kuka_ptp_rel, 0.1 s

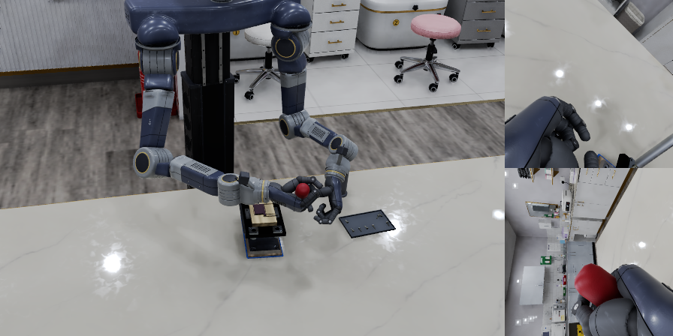R joints 21 35 -51 73 113 -33 42, 589 69 291, -3 92 40, 87 22 -44, 0, tips 35 62 103, 19 36 71, 6 36 68, -9 32 63, -22 31 60. L joints 48 9 -44 94 48 -63 45, 510 94 106, 10 -92 -38, -85 -28 45, 5, tips 18 -32 106, 18 -62 108, 6 -44 74, -10 -40 66, -21 -39 60. Torso joints 591. Base. Camera 1620 -558 1149, -76 32 -57, 38 93 2

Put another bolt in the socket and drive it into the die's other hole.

R: PTP_REL {A1 3.06, A2 -1.43, A3 -0.55, A4 3.18, A5 -1.41, A6 -3.91, A7 -1.63}
R: SET_middle({middle_x -1.1, middle_y 0.1, middle_z -0.8})
L: PTP_REL {A1 0.28, A2 0.56, A3 -0.18, A4 0.02, A5 1.43, A6 -0.77, A7 -5.90}
L: GRIP(5.9)
